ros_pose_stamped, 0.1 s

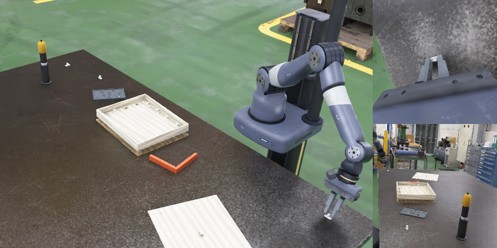R 346 506 22, 37 0 -93, 0 -100 0, 15. Base. Camera 1514 964 1062, -60 -60 -54, -73 68 5
pose: {position: {x: 0.3459, y: 0.5062, z: 0.0223}, orientation: {x: 0.982, y: 0.000, z: 0.189, w: 0.001}}
gripper: {position: 0.0153}
base: {forward: 0.0000, left: 0.0000, turn_left: 0.000}

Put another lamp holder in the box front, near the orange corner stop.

pose: {position: {x: 0.3443, y: 0.5058, z: 0.0365}, orientation: {x: 0.982, y: 0.000, z: 0.189, w: 0.002}}
gripper: {position: 0.0193}
base: {forward: 0.0000, left: 0.0001, turn_left: 0.000}
